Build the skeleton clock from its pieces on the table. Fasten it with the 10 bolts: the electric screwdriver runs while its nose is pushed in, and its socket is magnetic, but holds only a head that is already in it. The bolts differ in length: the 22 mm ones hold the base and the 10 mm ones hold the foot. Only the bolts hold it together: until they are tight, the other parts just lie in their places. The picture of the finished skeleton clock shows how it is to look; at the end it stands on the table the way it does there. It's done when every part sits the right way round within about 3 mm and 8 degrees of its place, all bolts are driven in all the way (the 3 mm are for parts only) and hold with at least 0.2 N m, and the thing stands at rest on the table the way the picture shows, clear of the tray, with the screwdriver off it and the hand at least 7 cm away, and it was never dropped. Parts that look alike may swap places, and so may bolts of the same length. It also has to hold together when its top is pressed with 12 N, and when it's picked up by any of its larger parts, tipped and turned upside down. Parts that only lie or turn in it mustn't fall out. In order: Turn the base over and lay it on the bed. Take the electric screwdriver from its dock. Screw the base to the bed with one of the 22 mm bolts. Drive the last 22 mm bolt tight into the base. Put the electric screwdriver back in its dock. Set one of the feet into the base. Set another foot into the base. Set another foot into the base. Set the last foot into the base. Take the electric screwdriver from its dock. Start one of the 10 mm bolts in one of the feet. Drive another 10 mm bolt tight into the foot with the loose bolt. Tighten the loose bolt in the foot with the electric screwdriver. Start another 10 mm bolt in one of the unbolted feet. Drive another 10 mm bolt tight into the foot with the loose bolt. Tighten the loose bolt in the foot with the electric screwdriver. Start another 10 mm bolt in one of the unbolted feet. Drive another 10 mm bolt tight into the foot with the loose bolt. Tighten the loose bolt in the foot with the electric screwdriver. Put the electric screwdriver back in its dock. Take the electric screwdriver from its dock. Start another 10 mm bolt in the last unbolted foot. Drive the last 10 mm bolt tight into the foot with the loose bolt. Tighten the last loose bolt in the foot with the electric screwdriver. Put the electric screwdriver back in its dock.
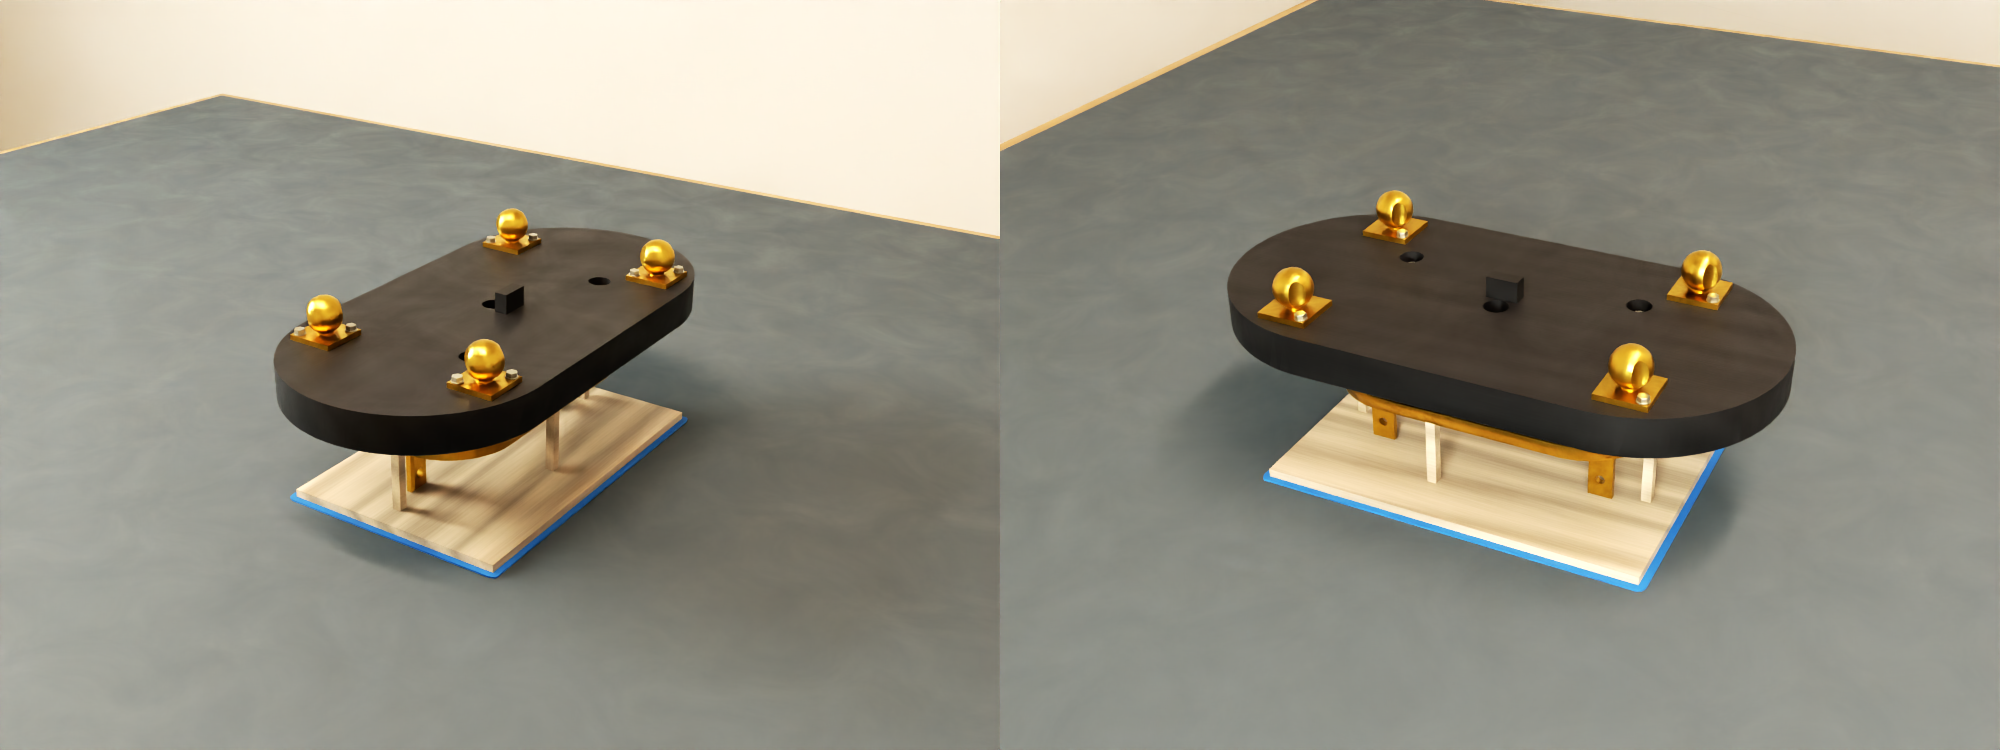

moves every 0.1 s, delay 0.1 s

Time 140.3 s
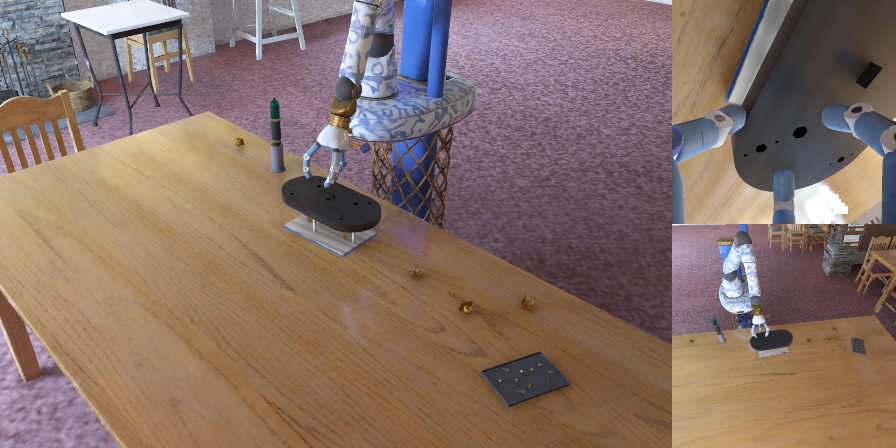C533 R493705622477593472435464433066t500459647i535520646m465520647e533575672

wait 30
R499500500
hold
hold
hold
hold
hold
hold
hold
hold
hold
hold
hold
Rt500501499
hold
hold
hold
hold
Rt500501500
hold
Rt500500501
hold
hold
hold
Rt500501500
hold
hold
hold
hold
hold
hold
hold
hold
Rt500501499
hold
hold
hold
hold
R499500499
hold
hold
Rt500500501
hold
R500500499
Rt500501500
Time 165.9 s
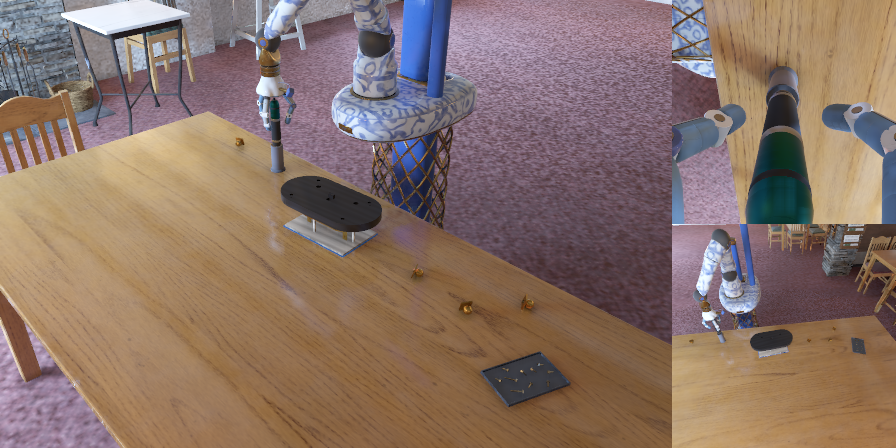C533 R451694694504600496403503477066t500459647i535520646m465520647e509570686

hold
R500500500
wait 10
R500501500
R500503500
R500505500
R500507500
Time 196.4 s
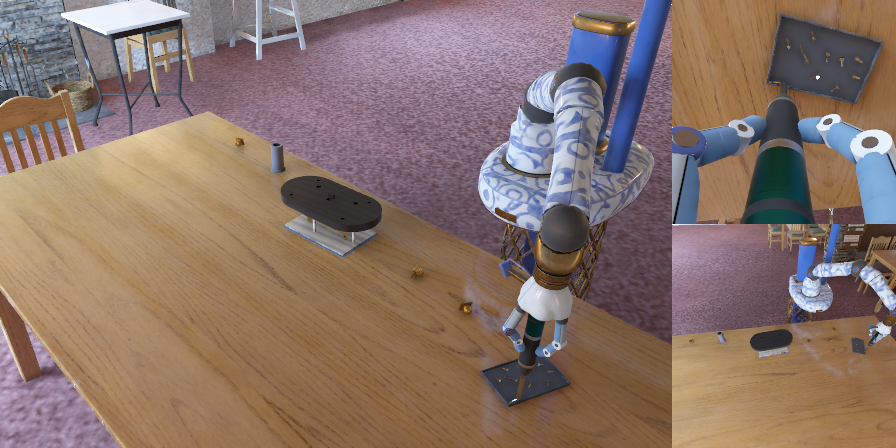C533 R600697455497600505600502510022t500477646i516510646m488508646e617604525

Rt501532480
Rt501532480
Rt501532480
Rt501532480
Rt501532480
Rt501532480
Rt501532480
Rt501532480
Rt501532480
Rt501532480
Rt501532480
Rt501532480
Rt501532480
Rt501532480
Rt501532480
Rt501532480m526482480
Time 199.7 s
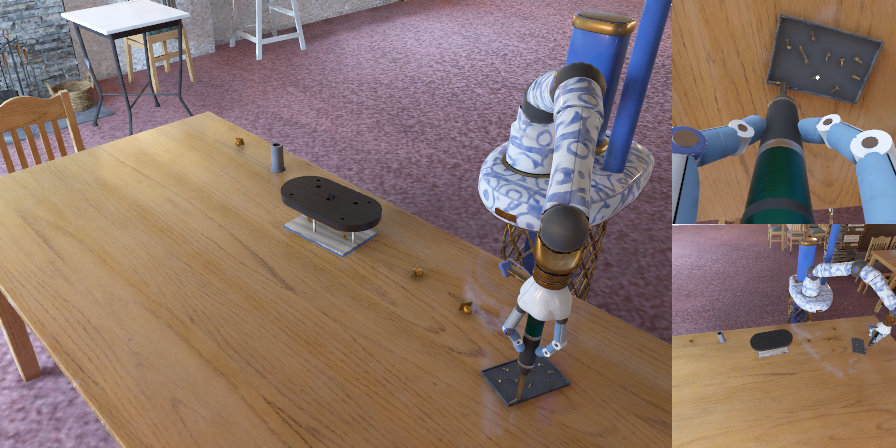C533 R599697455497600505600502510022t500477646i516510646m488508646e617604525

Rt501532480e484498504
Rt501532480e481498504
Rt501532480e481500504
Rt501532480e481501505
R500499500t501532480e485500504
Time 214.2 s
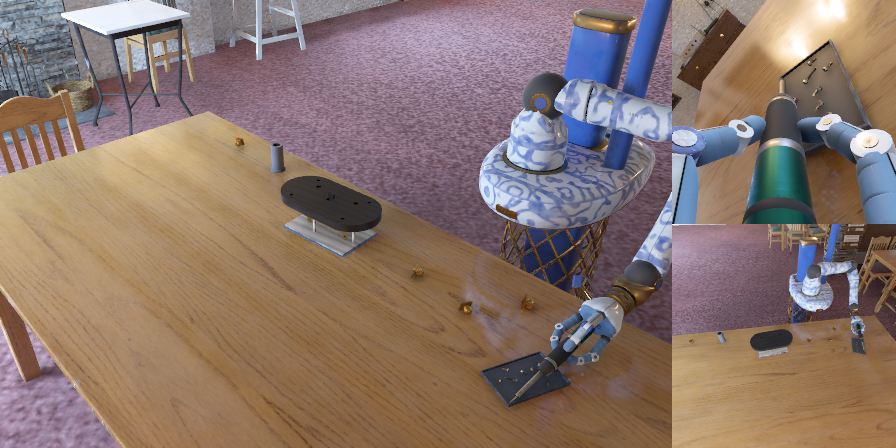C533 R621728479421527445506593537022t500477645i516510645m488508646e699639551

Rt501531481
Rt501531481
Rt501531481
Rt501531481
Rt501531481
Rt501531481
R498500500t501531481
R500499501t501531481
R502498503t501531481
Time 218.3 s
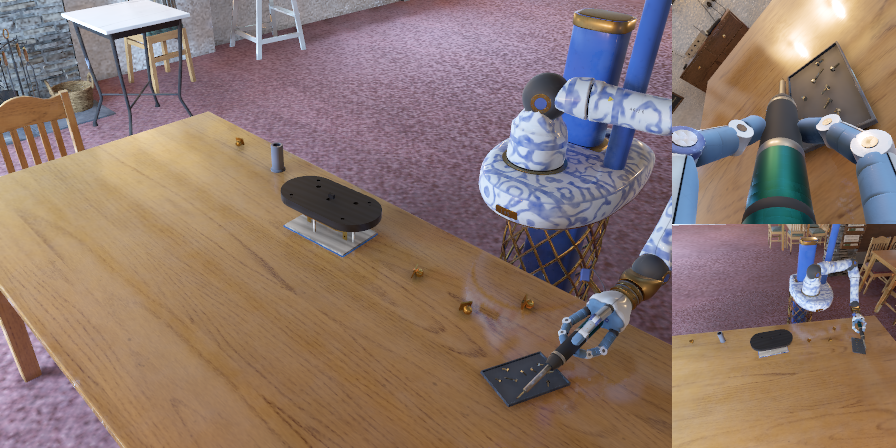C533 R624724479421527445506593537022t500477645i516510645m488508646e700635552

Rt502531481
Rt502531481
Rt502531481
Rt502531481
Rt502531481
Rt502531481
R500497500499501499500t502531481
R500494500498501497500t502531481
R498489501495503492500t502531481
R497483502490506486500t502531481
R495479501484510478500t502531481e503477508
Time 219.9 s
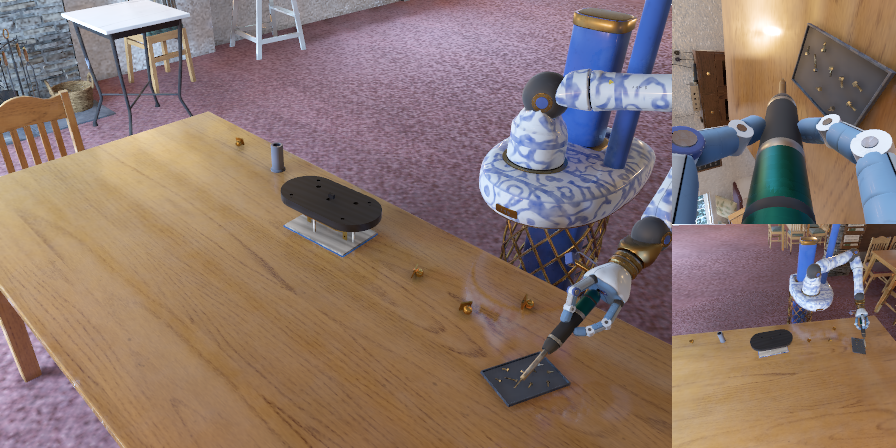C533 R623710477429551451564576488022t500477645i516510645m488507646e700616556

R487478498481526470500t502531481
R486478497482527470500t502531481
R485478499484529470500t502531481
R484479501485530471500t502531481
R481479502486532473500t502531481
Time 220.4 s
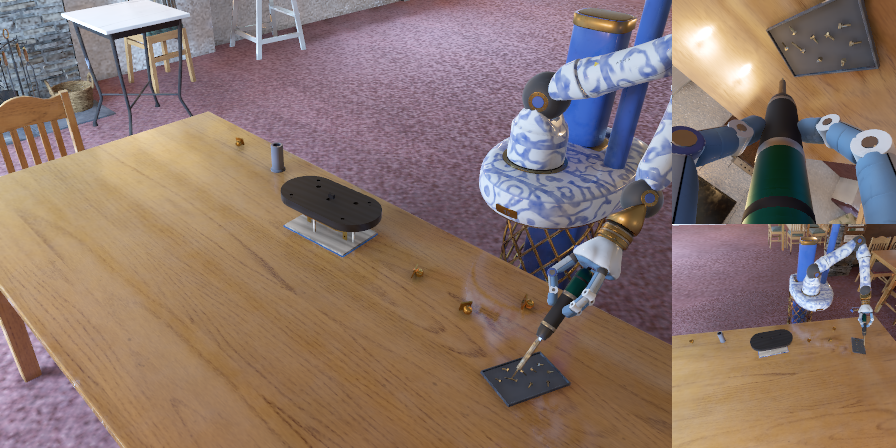C533 R618695473444573461571518432022t500477645i516510645m488507646e679589550

R479480505488533474500t502531481
R477481508489535474500t502531482m521485485
R475483511490535475500t502531482
R473484513492536477500t502531481
R471485516494537478500t502531481
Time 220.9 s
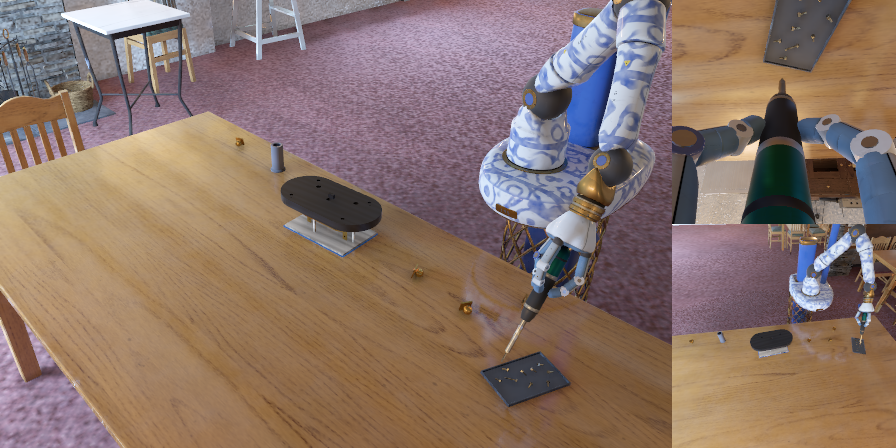C533 R603683475463588471510473404022t500476645i516509645m488507646e646569551

R471486517495539478500t502531482
R472487518497539480500t502532482i468471467
R471489518499540481500t502532482
R471490516500541482500t502532481
R471490517502540484500t502532481m521486485
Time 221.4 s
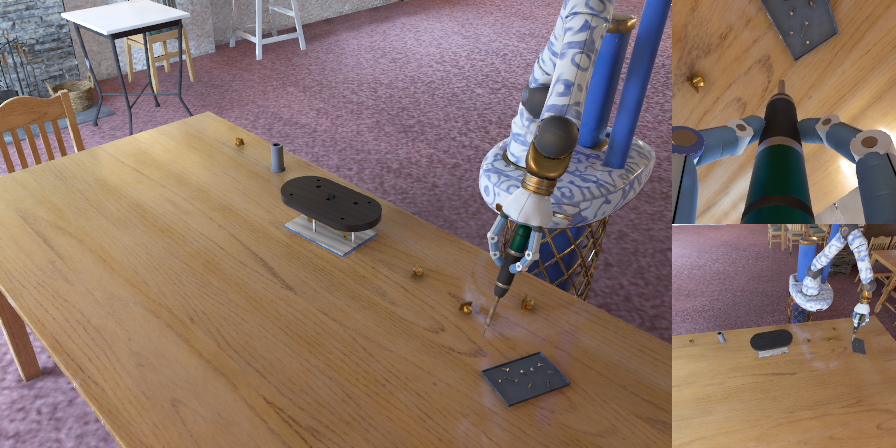C533 R583676486483597483433476430022t500476645i516509645m488507646e626564557

R471490519503538486500t502532481
R472491523503533489500t502532481
R473493527504525492500t502532481
R474494533503517495500t502532481
R475494537502511497500t502532481
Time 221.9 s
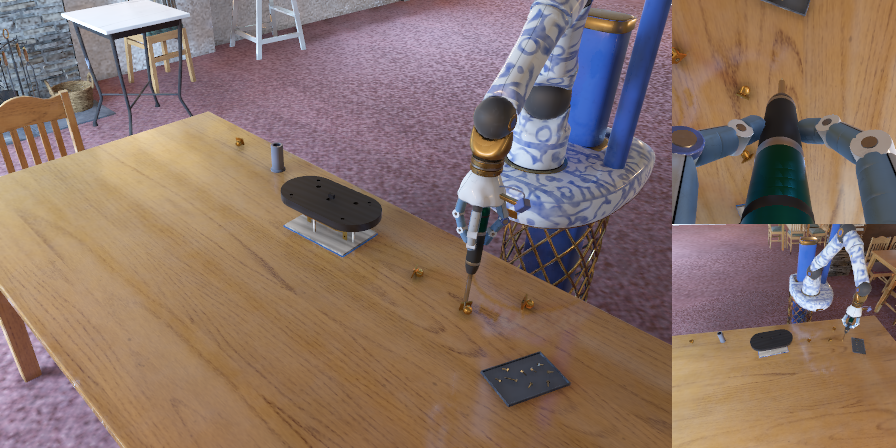C533 R566672501500600493401499487022t500476645i516509645m488507646e617564558

R476493541502506498500t502532481i469471468
R475492543501504499500t502532481
R475493545t502532481
R476494546501501500500t502532481
R475494546t502532481e495497514
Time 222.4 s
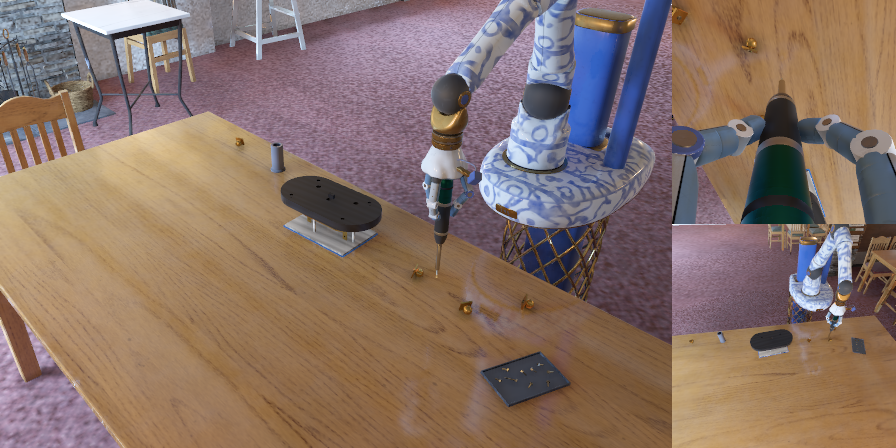C533 R552669525503600495400503500022t500476645i516509645m488507646e612560567

R475494544t502532481
R476495543t502532481
R476495544t502532482
R476494544t502532482
R476493544t502532481
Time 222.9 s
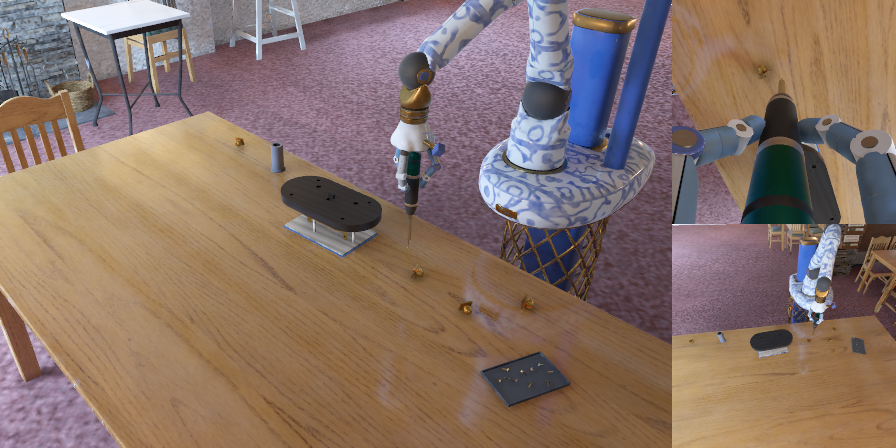C533 R539667550503600495400503501022t500476645i516509645m488507646e608559575

R476493543t502532481
R476493544t502532481
R476494544t502532481
R476495545t502532481
R476496545t502532482m521487486
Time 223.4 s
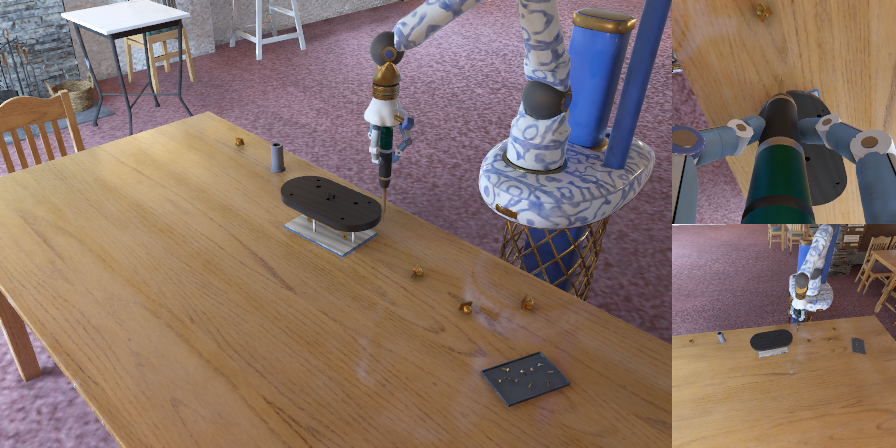C533 R526664575503600495400503500022t500476645i516509645m488507646e601560581

R477497544t502532482i469470468
R479500539t502532481
R483503531t502532481i470471468
R488504521t502532481
R493503510t502532481
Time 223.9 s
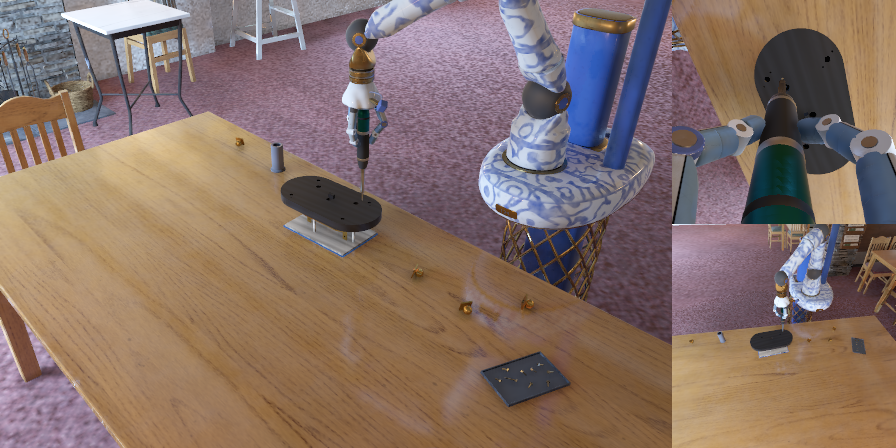C533 R514664597503600495400503501022t500476645i516509645m488507646e590564585

R497501504t502532481
Rt502532481
Rt502532481
Rt502532481
Rt502532481
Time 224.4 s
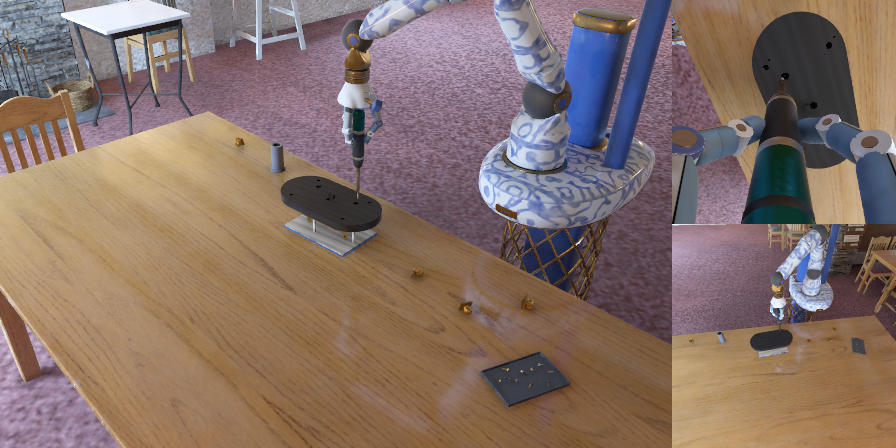C533 R512665600502600496400503501022t500476645i516509645m488507646e588565585

Rt502532481
Rt502532481
Rt502532481
Rt502532481
Rt502532481
Rt502532481
Rt502532481
Rt502532481
Rt502532481
Rt502532481
Rt502532481
Rt502532481
Rt502532481
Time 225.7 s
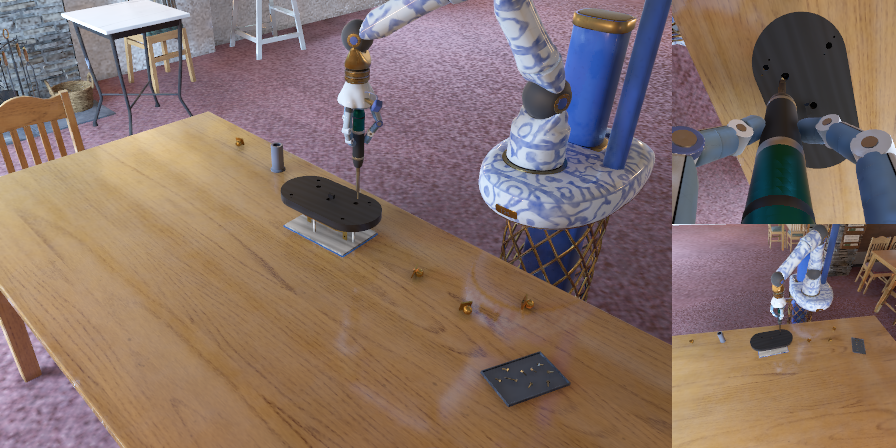C533 R512665600502600496400502501022t500476645i516509645m488507646e588565585

Rt502532481
Rt502532481
Rt502532481
Rt502532481
R500499500t502532481
Rt502532481
Rt502532481
Rt502532481
Rt502532481
Rt502532481
Rt502532481
Rt502532481m520486486
R500500500t502532481
R500502499t502532481
R499503499t502532481i469470468
R499504499t502532481
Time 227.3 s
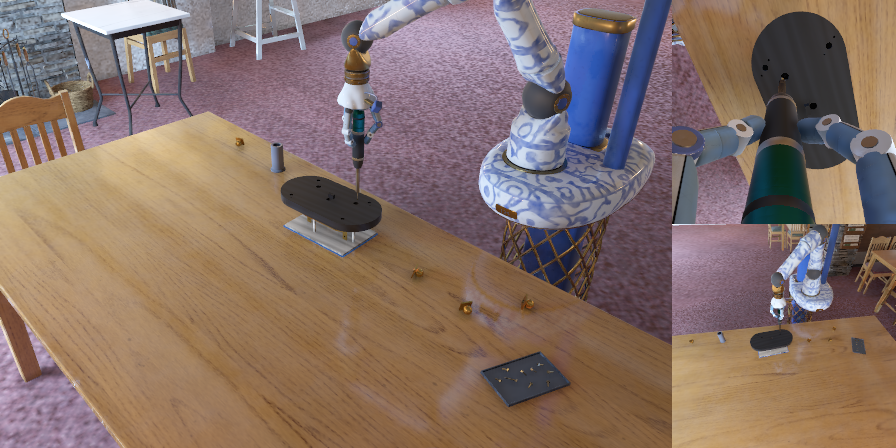C533 R512666600502600496400502501022t500476645i516509645m488507646e588565585

R499505499t502532481
R498505499t502532481
R499504500t502532481
R500503500t502532481
R500502500t502532481
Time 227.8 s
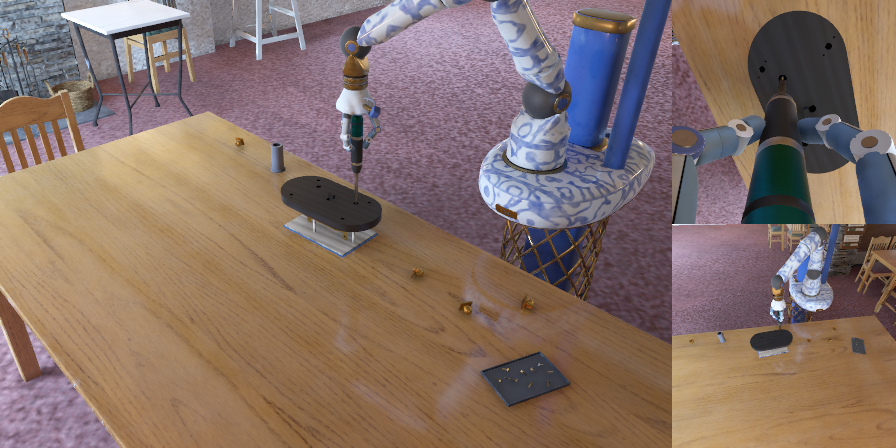C533 R511669600503600496400503501022t500476645i516509645m488507646e586566584

R500502500t502532481
R500501500t502532481
R500500500t502532481
Rt502532481
Rt502532481
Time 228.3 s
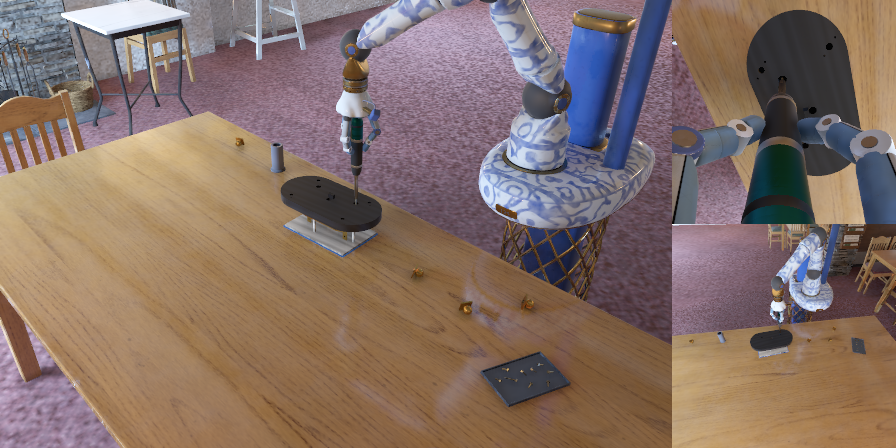C533 R511670600502600496400502501022t500476645i516509645m488507646e585567584

Rt502532481
Rt502532481
Rt502532481m520487486
Rt502532481
Rt502532481
R500499499t502532481i470471468
Rt502532481
R500501499t502532481
R500503500t502532481i469470468
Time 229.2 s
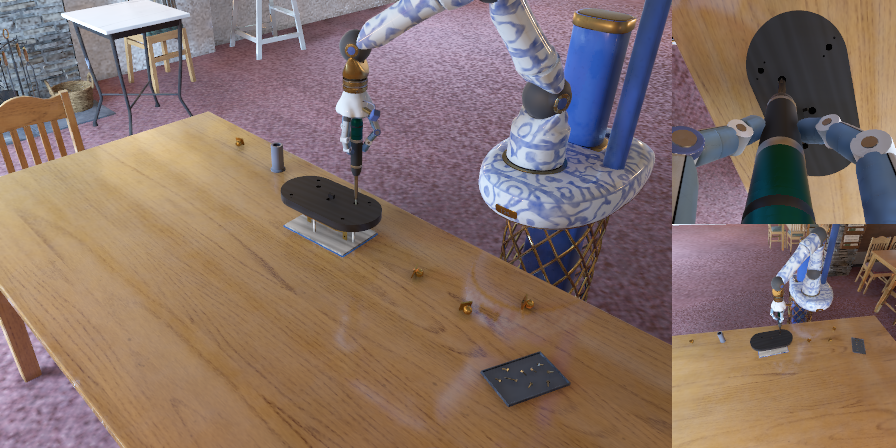C533 R511670600502600496400502501022t500476645i516509645m488507646e585567584

R500504500t502532481
R500505500t502532481
R501504500t502532481
R501503500t502532481
R500503500t502532481
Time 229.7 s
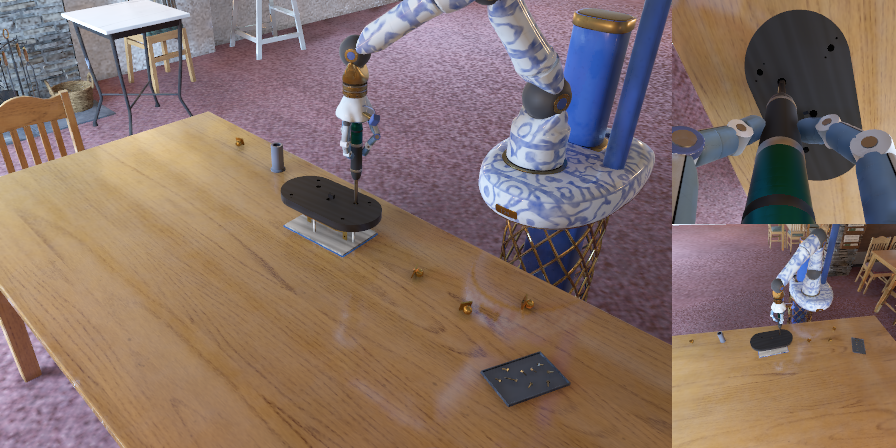C533 R511673600503600496400503501022t500476645i516509645m488507646e584568584

R500503500t502532481
R500503500t502532481i470471468
R500504500t502532481
R500504500t502532481
Rt502532481
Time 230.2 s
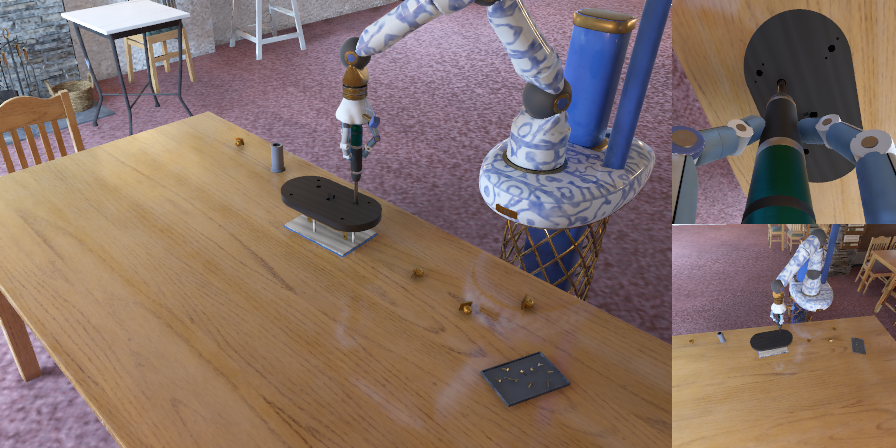C533 R511675599502600496400503501021t500476645i516509645m488507646e583568584

Rt502532481i470471469
R501503499t502532481
R501503500t502532481
R501502501t502532481
R501502502t502532481
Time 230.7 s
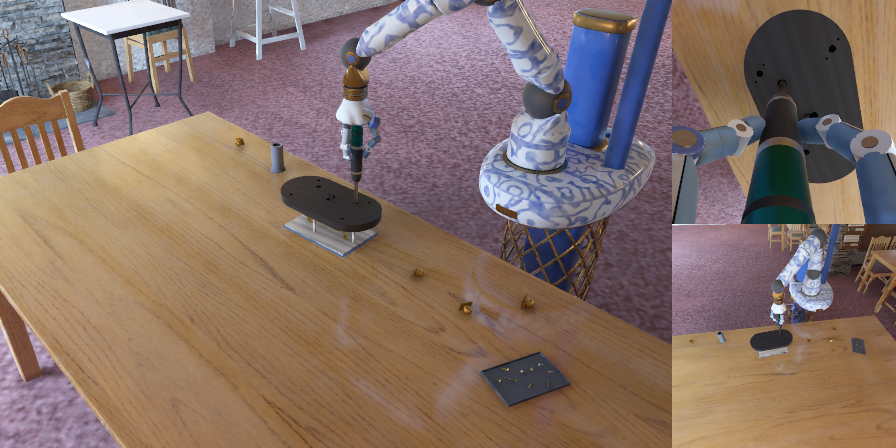C533 R511675599502600496400502501021t500476645i516509645m488507646e583568584

R500502502t502532481
R499502501t502532481
R499502500t502532481
R499502499t502532481
R499502499t502532481
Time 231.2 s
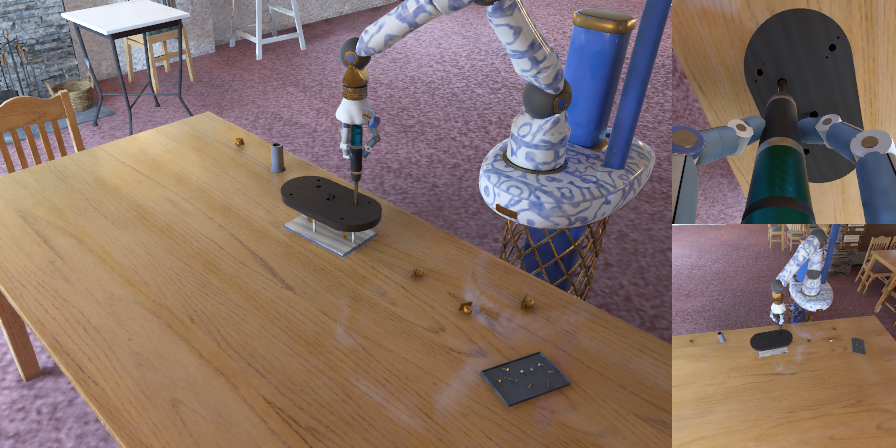C533 R511675600502600496400503501021t500476645i516509645m488507646e583568584

R500502499t502532481
R501503500t501523488i476477480m515490491
Rt500507497i493492496m505497498
Rt500499500i501500500m499500500
Rt500499500m499501500
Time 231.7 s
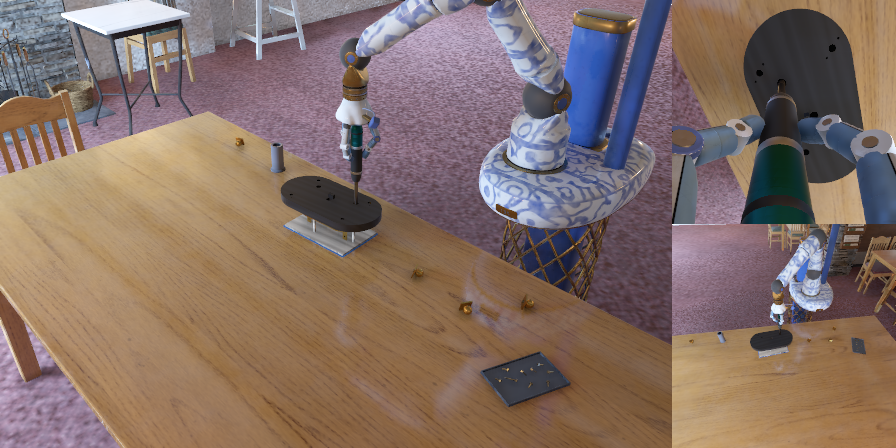C533 R511675600502600496400502501023t500475645i516510646m487507646e583568584

Rt500499500i501501500m498501500
Rt500498500i501500500m498501500
Rt500494500i507503500m493504500
Rt500492500i509504500m489507500
hold
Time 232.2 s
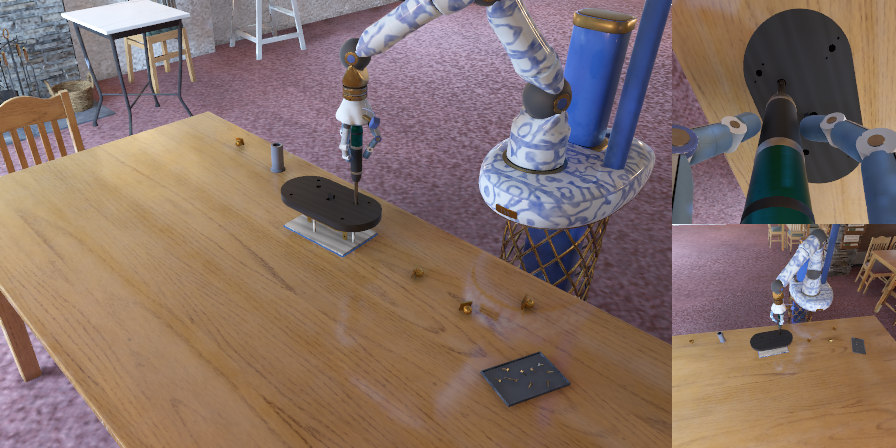C533 R511675600502600496400502501033t500470646i521512646m483510646e583568584

Rt500499501i504502501
Rt500503501i501501501
Rt500504501
Rt500503500
hold
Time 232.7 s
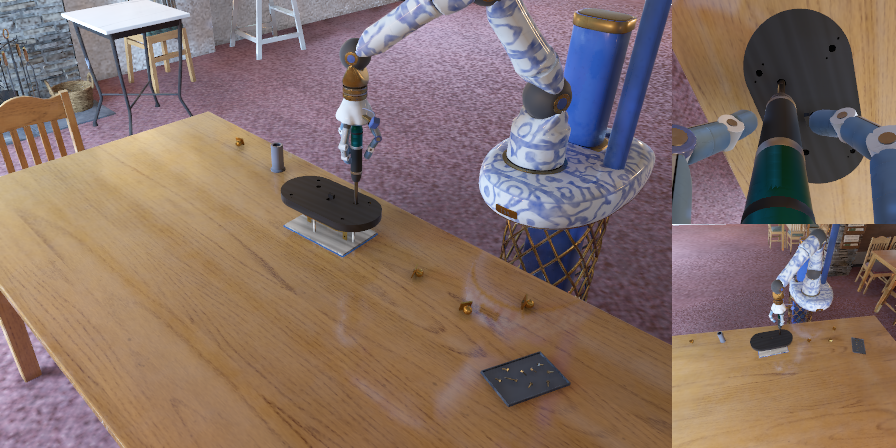C533 R511675600502600496400502501045t500469647i526515647m475515646e583568584

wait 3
R500502500500500501500
Rt500503500i497498500m502498500
R500501500501500501500t500505500i495497500m503498500
Rm503498500
R500501500500500500500t500500501i495497500m504498500
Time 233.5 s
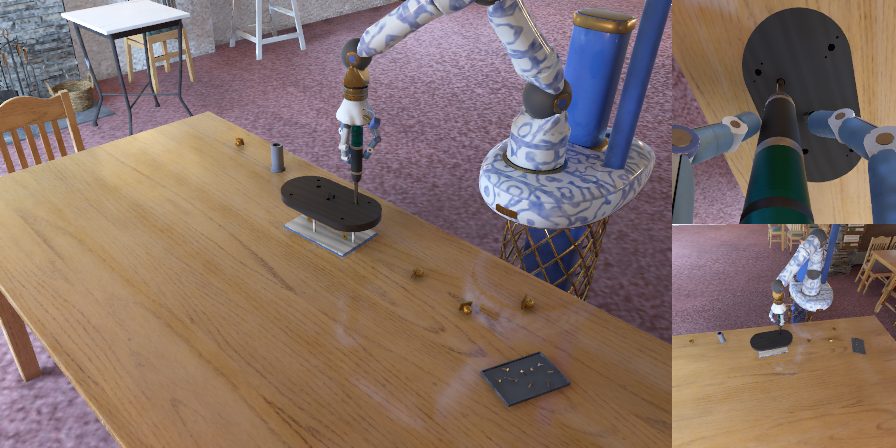C533 R511675600501600496400501501040t500472647i524514647m476514646e583568584

Rt500499500i495497500
R499502501i495497500m504498501
Ri495497499m504498500
Ri495497499m504497500
Ri499500500m505497500
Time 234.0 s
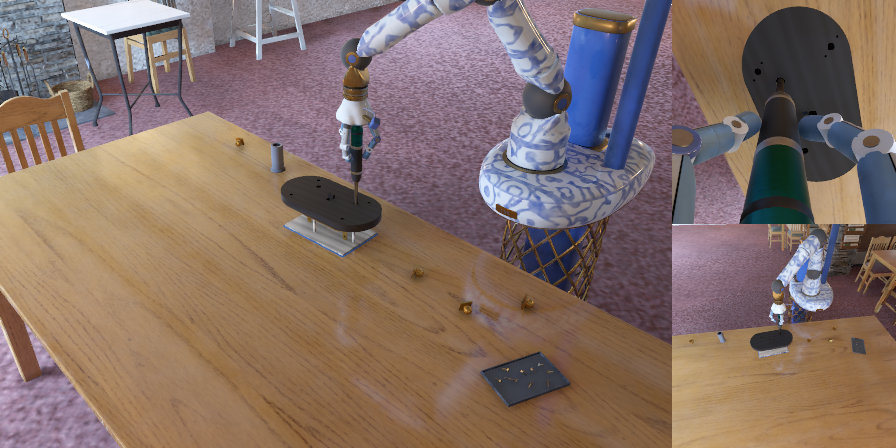C533 R511675600501600496400501501032t500471647i518510647m481511647e583568584

Rm504497500
Rm504497500
Rm505497500
Rm505498500
R500503500m503499500
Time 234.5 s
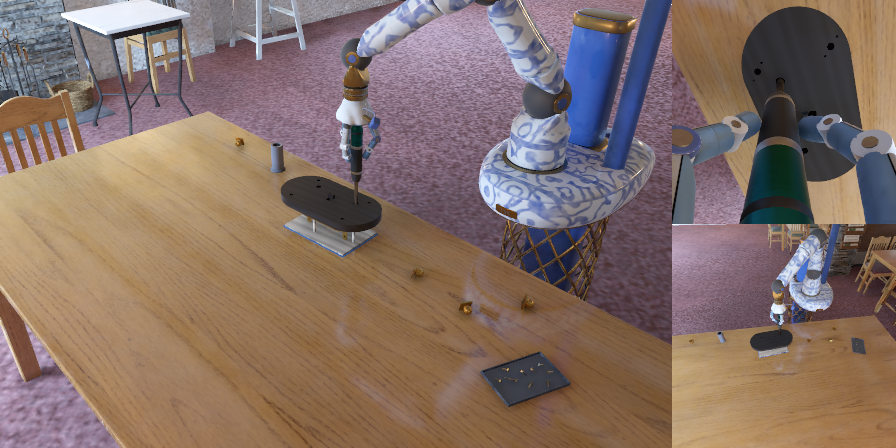C533 R511675600501600496400501501027t500471647i518511647m486508647e583568584

R500504500t500514495i483490491m516491490
R500505500t500526488i469482479m528483477
R501505500t500533481i462478467m536479465
R501505500t500532482i464478468m535480467
R500506500i466477469
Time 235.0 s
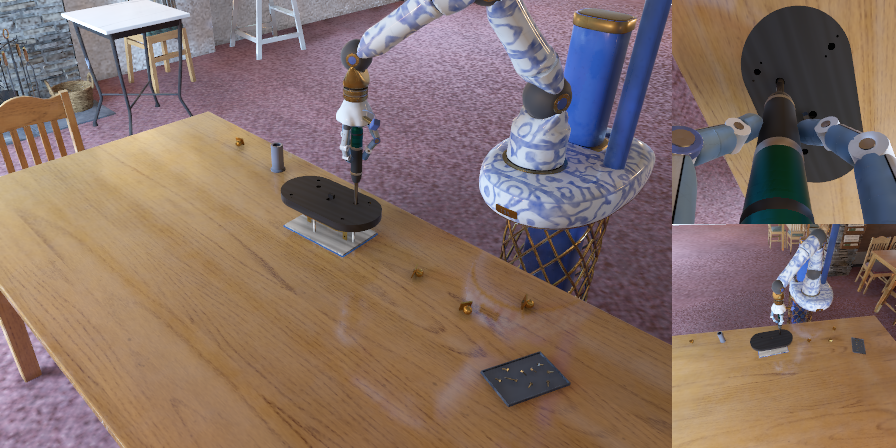C533 R511676600501600496400501501021t500474646i514511646m489506646e583568584

R500506500
R500507500i467476470
hold
R500507500i467475470
hold
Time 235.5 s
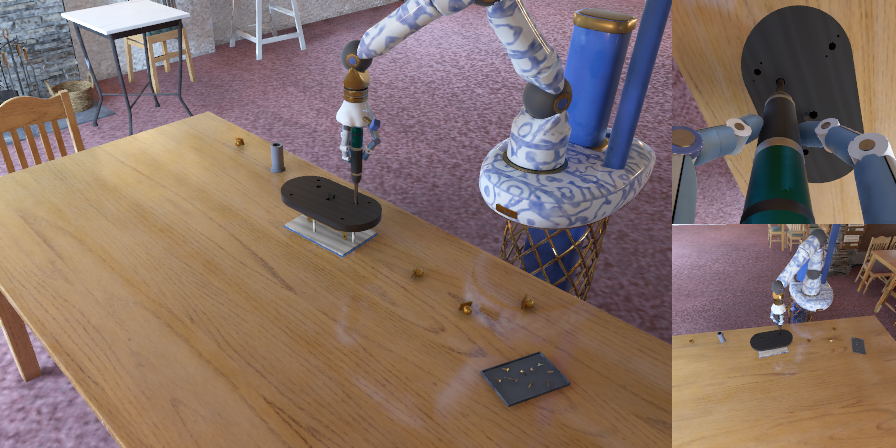C533 R511676600501600496400501501021t500475646i513511646m490506646e583568584

hold
hold
R500507500i467475469m534481468
R500508500
hold
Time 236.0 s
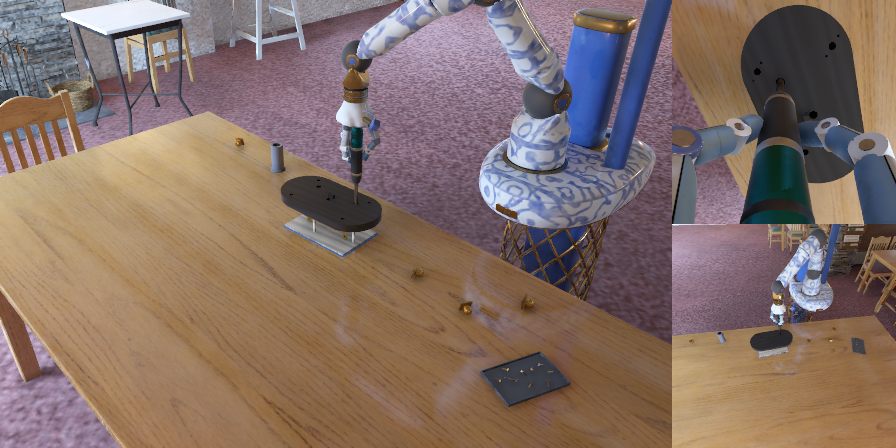C533 R511676600501600496400501501021t500475646i514511646m490506646e583569584

Ri466477469m534480468
R500508499
hold
hold
R500508499m534480468
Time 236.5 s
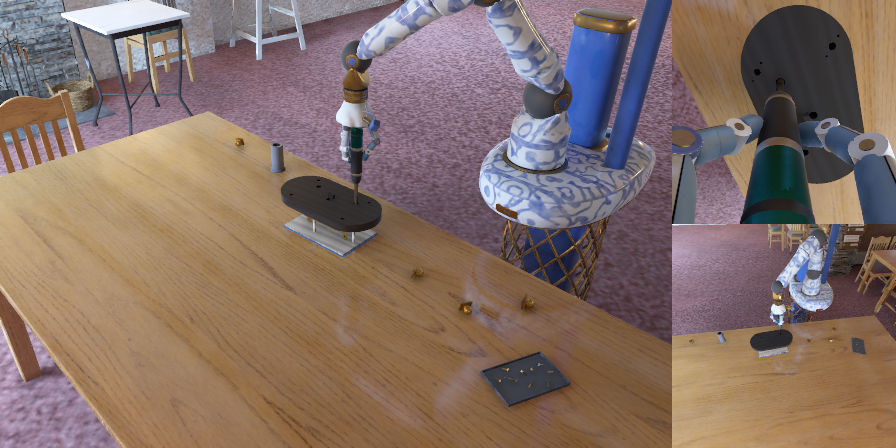C533 R511676600501600496400501501021t500475646i513511646m490506646e582569584

hold
hold
R500508500
hold
hold
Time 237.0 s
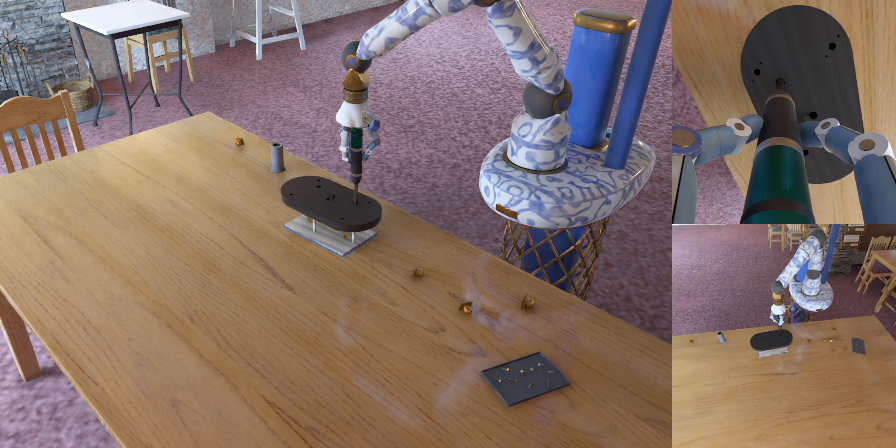C533 R511677600501600496400501501021t500475646i513511646m490506646e582569584

R500508499
R500509499
hold
hold
hold
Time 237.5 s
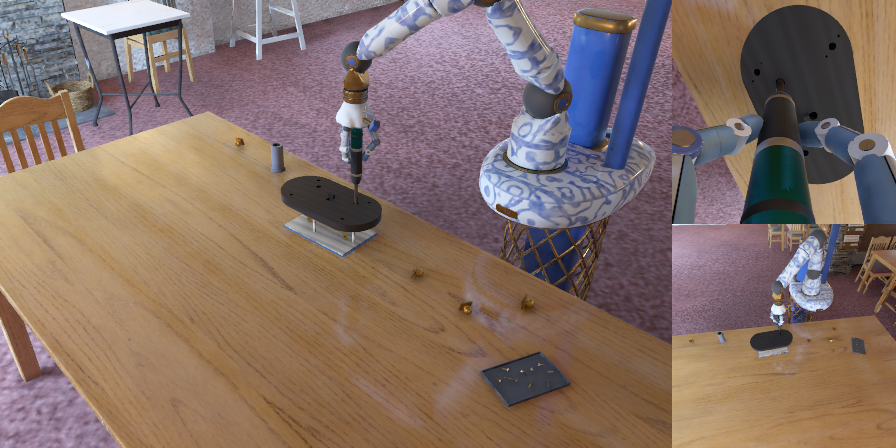C533 R511677600501600496400501501021t500475646i513511646m490506646e582569584

hold
hold
R500509500
hold
hold
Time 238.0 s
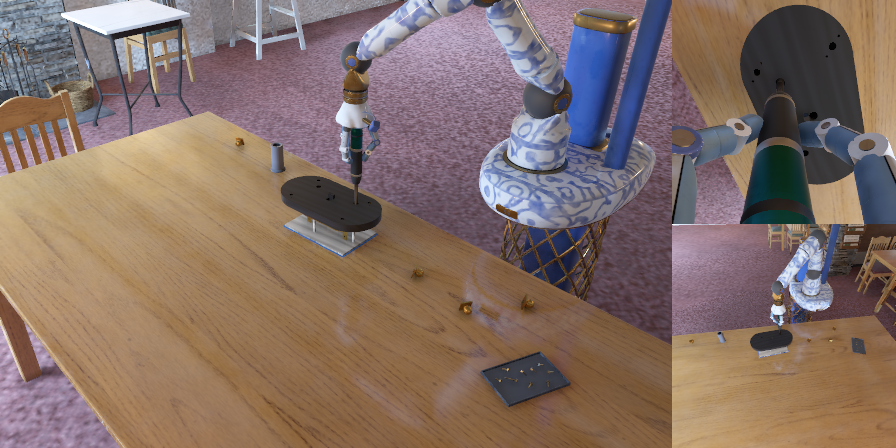C533 R511677600501600496400501501020t500475646i513511646m490506646e582569584

R500510499
R501510498
hold
hold
hold
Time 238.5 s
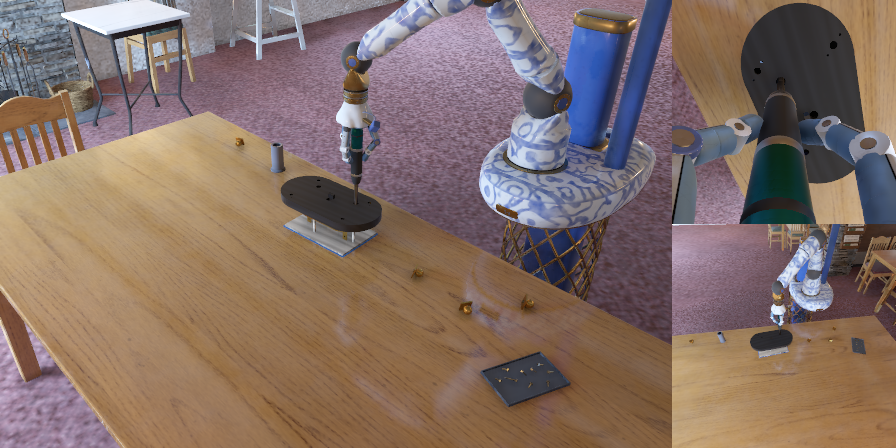C533 R511677600501600497400501500020t500475646i515510646m493508645e582569584

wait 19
R500509499t500523489i473483481m523484480
R500504498t500507498i491495496m508495496
R500499498t500499500i501500500m499500500
R500499499t500499500i501500500
R501501500t500499499i502500499m500501499
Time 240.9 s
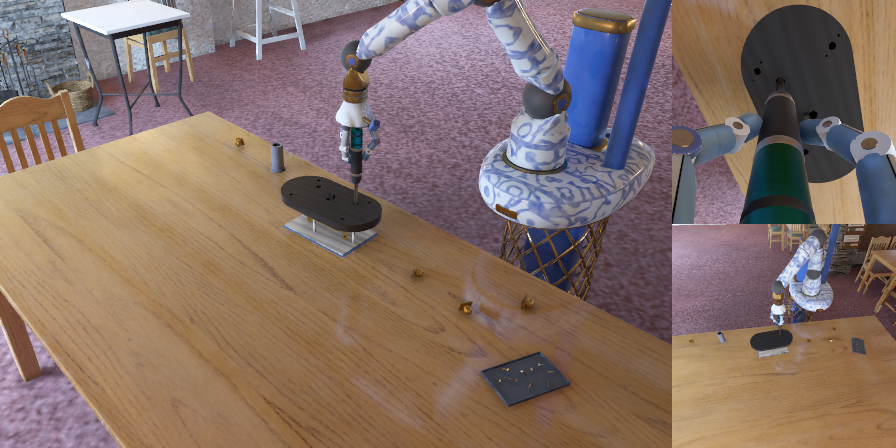C533 R511676600501600497400501501024t500473646i516512647m491509646e583569584

Rt500498499i502500499m499501499
Rt500494500i508503500m493503500
Rt500492501i510504501m485506500
Rt500495501i508503501m484506501
R501502498498500498500t500499500i504501500m489504500
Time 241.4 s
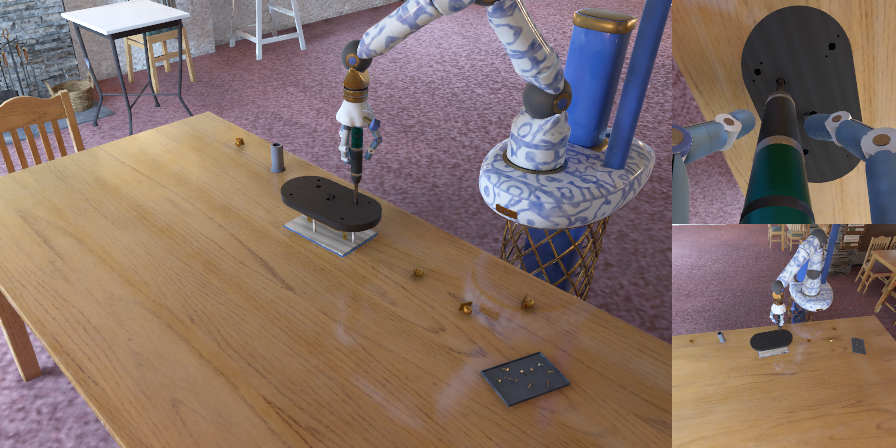C533 R511676600501600496400501501040t500466646i524515646m482513646e583568584

R502501497496500496500t500503500i497497500m502497501
Rt500505500m503497500
Ri496498500
R501502500t500505500i496498500m505497500
Rt500505500i496498500
